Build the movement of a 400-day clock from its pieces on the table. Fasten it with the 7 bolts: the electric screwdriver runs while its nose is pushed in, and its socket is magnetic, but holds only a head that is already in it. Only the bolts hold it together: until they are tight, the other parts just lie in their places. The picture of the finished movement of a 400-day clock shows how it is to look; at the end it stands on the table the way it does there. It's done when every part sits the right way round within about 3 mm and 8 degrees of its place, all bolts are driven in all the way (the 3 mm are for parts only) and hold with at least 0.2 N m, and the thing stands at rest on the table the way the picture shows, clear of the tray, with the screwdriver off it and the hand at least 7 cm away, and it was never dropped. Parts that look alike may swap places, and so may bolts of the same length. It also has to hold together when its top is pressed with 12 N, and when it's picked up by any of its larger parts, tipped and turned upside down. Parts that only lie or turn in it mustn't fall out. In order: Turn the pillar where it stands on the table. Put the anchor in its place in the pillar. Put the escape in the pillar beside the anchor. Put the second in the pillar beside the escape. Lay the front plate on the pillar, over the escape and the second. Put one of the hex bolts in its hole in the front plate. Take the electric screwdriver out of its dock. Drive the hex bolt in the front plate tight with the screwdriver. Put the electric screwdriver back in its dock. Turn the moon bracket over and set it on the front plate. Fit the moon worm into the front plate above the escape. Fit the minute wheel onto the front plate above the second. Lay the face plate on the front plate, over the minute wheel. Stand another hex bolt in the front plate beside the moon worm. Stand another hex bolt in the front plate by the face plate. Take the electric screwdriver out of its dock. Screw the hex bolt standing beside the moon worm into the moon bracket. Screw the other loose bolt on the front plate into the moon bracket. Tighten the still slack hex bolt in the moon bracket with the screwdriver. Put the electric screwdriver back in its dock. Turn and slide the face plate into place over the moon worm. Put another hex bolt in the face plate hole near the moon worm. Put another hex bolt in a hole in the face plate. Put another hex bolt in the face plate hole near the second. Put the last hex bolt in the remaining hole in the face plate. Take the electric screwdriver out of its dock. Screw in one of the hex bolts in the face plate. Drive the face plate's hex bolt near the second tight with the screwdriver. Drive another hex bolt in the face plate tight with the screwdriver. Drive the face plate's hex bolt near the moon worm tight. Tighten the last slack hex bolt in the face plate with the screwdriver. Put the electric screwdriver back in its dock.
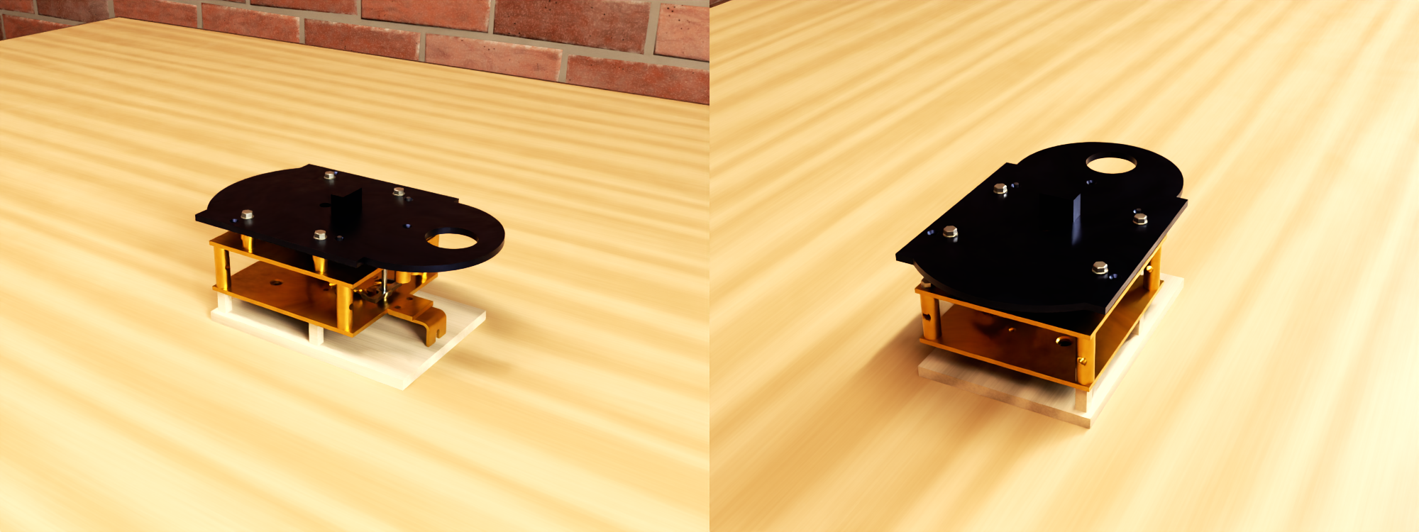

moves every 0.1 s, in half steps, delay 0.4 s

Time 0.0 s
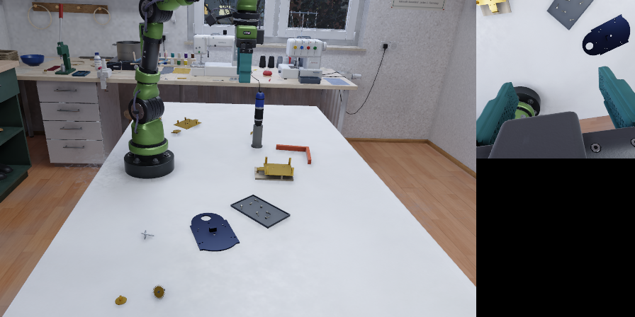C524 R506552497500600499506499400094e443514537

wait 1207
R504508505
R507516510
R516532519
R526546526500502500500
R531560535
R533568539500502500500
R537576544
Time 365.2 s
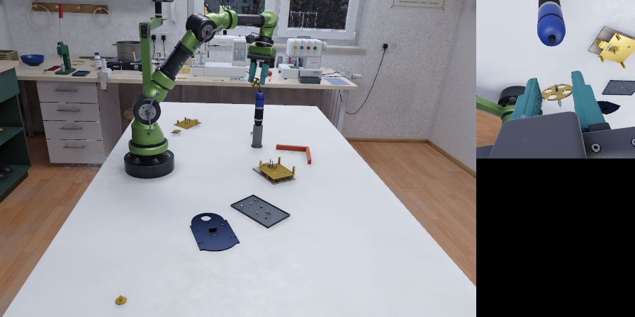C524 R525577596485594471588499452036e476530563

R534582473492498504500e537536487
R528596478495498504500
R523602482496498502500
R519600487497498500500
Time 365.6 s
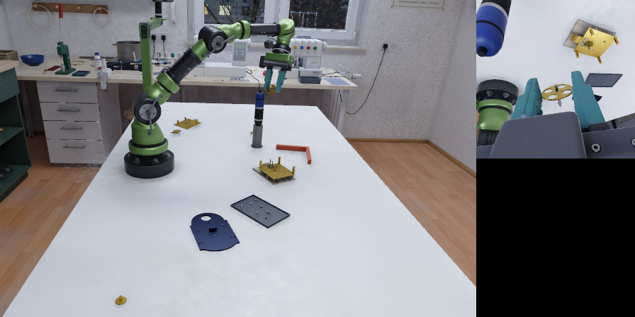C524 R537584586481591462588499453036e484539566

R518598489497500500500
R517598490497500500500
R515598489497498500500
R514590491497498500500e530552497
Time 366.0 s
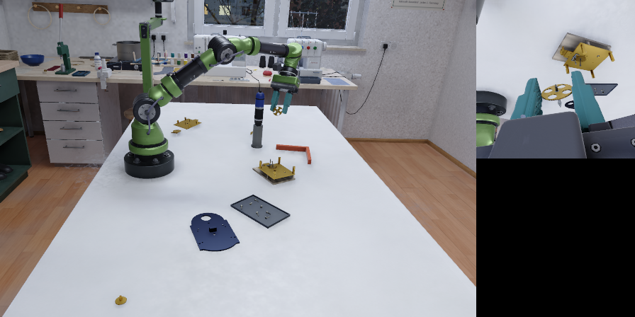C524 R543605582479589458589500455036e492547563

R515578493499500502500
R511560495499500502500
R505538496
R502520497
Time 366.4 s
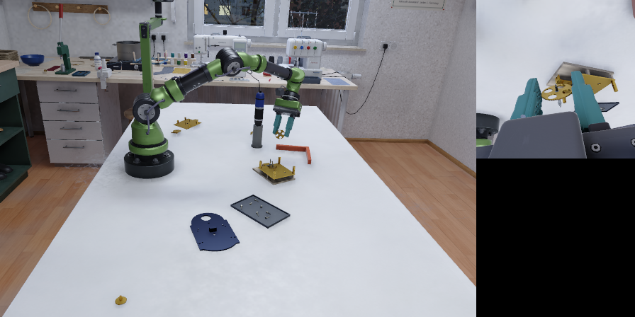C524 R547626579479587456590499455036e498557562

hold
hold
hold
hold
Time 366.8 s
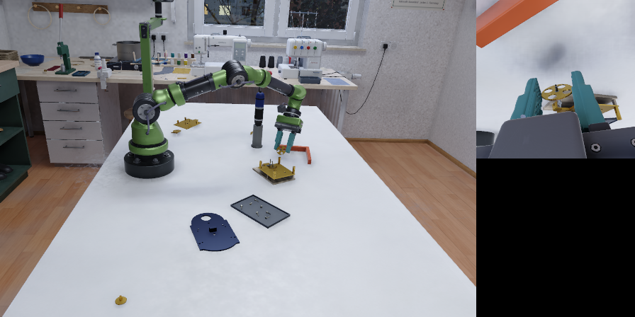C524 R548638578478587455589500455036e501563563

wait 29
R500506500
R500514500
R500518500
R500516500
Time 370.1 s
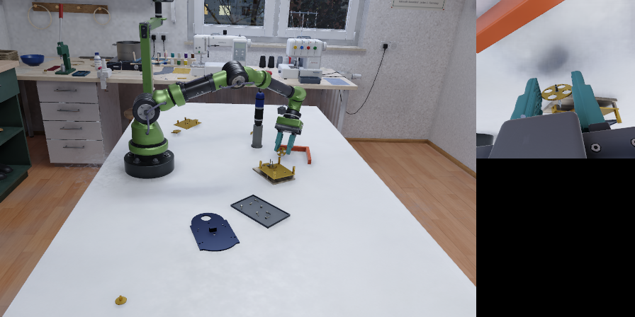C524 R549638578478587455590500455036e501563563

hold
R500504500
hold
hold
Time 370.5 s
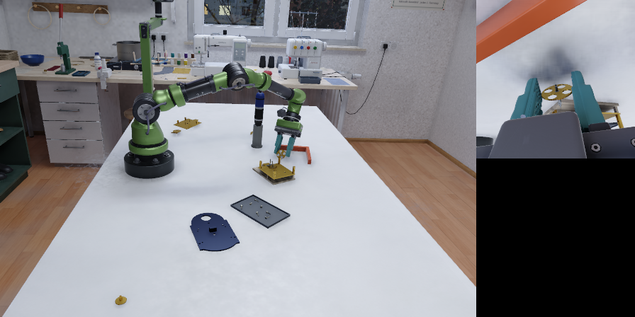C524 R549641578478587455589500455036e501565563

hold
hold
hold
hold
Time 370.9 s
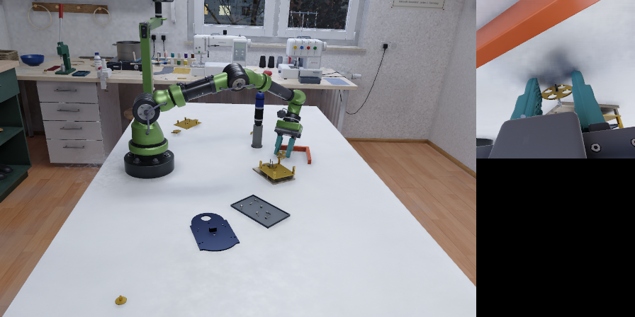C524 R549642578478587455590500455036e501565563

hold
hold
hold
hold
hold
R501500498500500500515
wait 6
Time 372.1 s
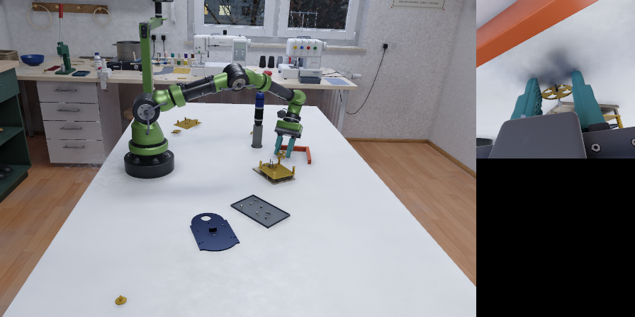C524 R549642578478587455590500455036e501565563

hold
hold
hold
hold
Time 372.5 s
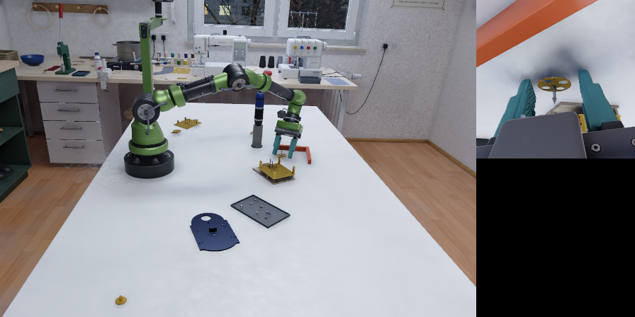C524 R549642578478587455590500455051e501565563

hold
hold
hold
hold
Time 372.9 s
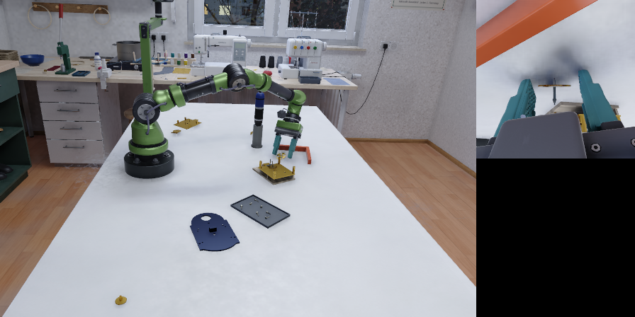C524 R549642578478587455590500455051e501565563

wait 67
R500498500
R500492503
R502480504
R504468505500500500503
R503464507504504498500
R500466507508508496491
R498478503519518491500
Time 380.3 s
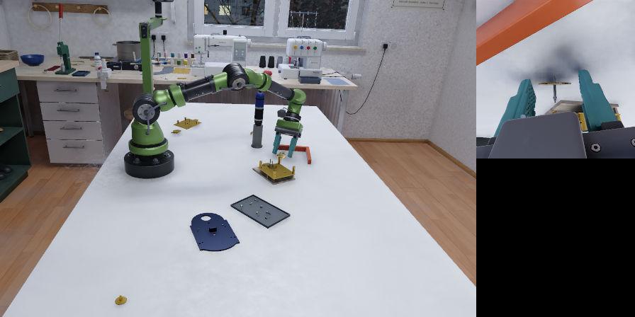C524 R549640579478587455590500455051e501565563

R496492499531528488483
R494500495540536482500
R494502495542540476494e482454385
R495502496542540473500
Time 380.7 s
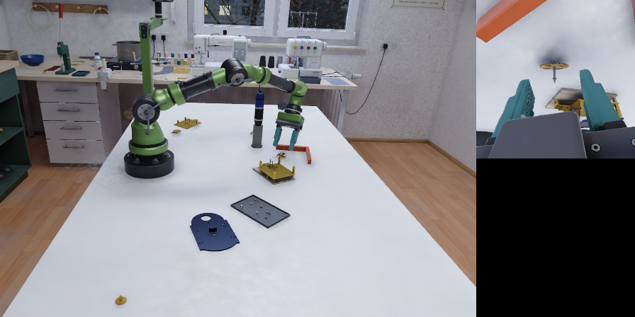C524 R549633580478591463586500449049e500559560

R497500498540540472495
R498498496540540469500
R499496492537542465500
R499496492532538466500
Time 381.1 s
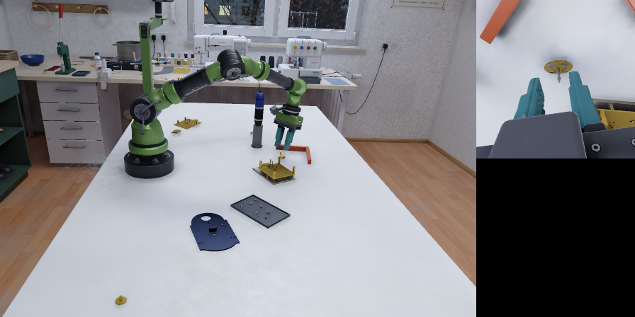C524 R548634579489599497569506428031e496549537

R500496493526530472500
R502498494518522479500
R502498494511516485500
R501500496506508492500
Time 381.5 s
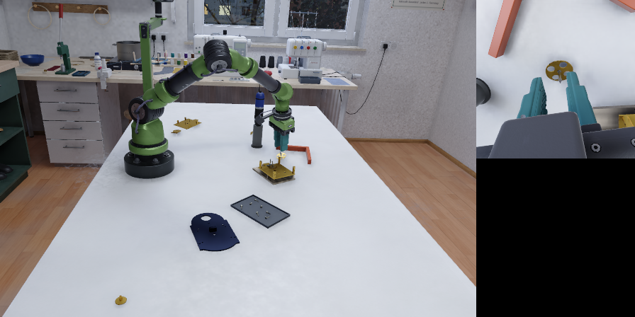C524 R547633577516596523547513413026e485541521

R501500498
hold
R500500500500500500500
hold
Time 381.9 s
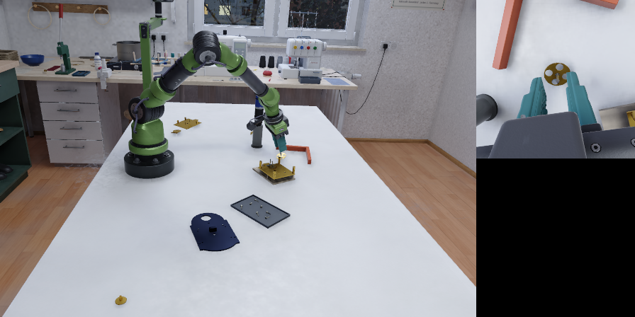C524 R547633576531590530538517409026e480537519

R500500500
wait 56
R500500500500502500503
R500502500502506501500
R502504501504514505495
R504506501510528510500
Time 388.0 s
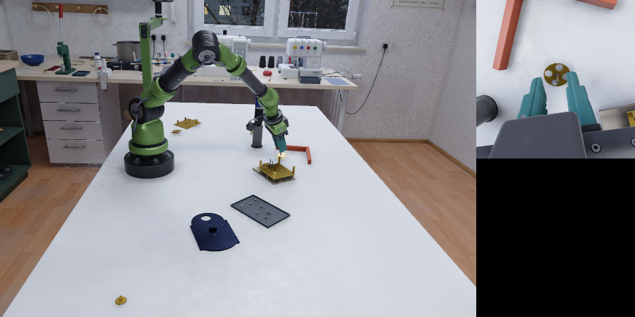C524 R547633576531590530538517409026e480537519

R506508499513538512495
R506512499512540514500
R506514502511534513495
R505518504507522507495
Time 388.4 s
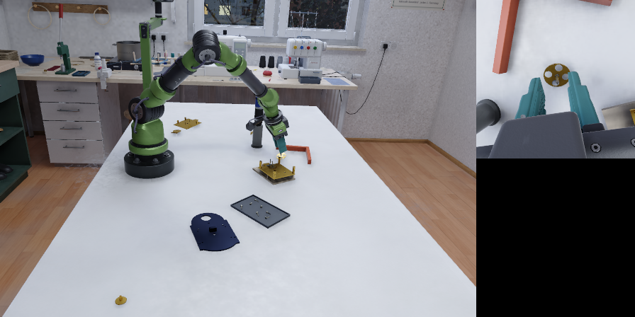C524 R547634576531590530526522406029e480536520

R505518506503510502500
R505512506502504501495
R503508502500500500495
R500504500500500500495
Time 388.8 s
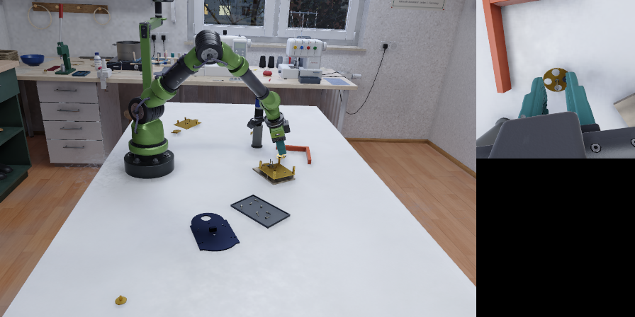C524 R549637577531591529501530405020e482537523

R500502500500500500496
R500500500500500500497
hold
R500500500500500500497
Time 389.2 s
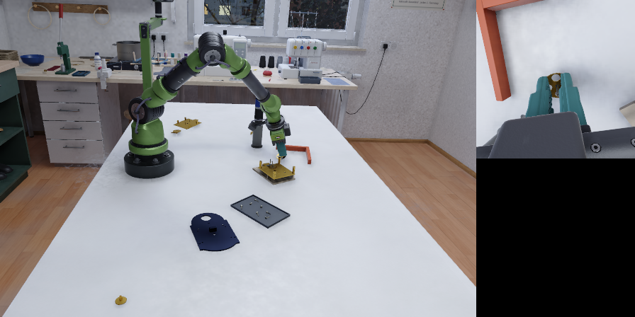C524 R549639577531591529499531405010e484538524

hold
hold
hold
hold
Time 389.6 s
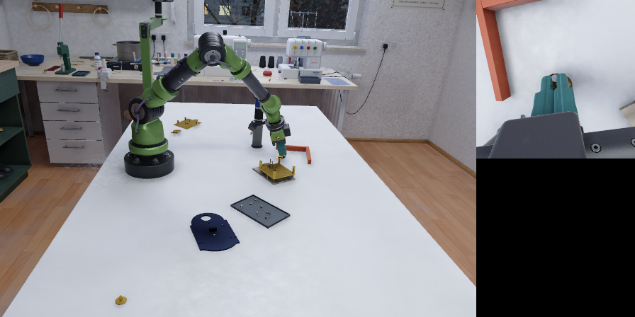C524 R549639577531591529499531405003e484538524

R500500500500500500504
hold
hold
hold
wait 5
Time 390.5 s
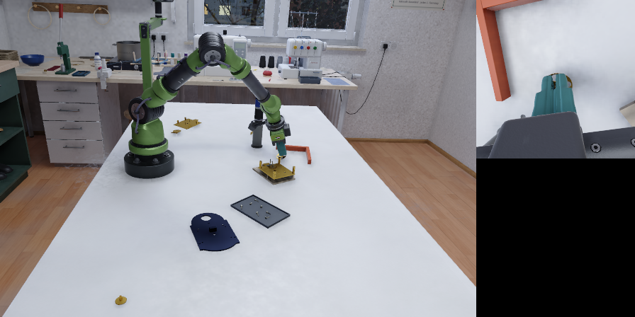C524 R549639577531591529499531405003e484538524

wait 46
R500498500
R500494500
R500486500
R500474497e488492489
R498460489499506502500
R492446470495518506500
R488440452492528511500
R485448439491538516500
